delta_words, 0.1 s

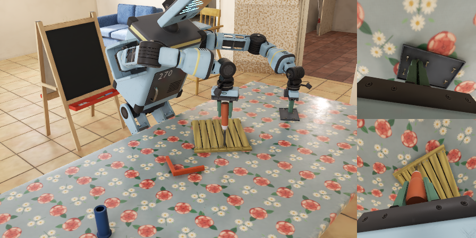R 175 636 1379, 0 100 1, -96 0 26, 34. L 579 795 1752, -2 100 0, -14 0 -99, 2. Base. Camera 810, -2 43 90, 100 4 0

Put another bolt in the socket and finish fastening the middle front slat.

R down 4 tipaway 0 close 34 L right 1 up 7 tipaway 0 open 3
